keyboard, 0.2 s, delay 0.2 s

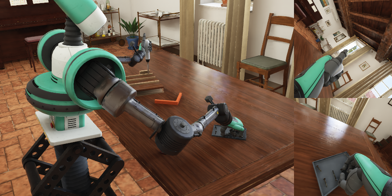R 340 707 1107, -6 97 24, 95 -2 32, 2, tips 18 34 106, 18 60 108, 6 43 75, -10 40 67, -21 39 60. L 30 441 1852, 90 -25 34, 38 11 -92, 0, tips 69 -94 79, 21 -36 78, 5 -29 67, -11 -27 64, -27 -33 69. Base. Camera 706, -2 41 91, 100 4 0

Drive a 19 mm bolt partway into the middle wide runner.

R> f1 x2 thumb 1 5 -3 index 1 -4 -2 middle 0 0 -1 ring 0 -1 -2 little 0 1 -1
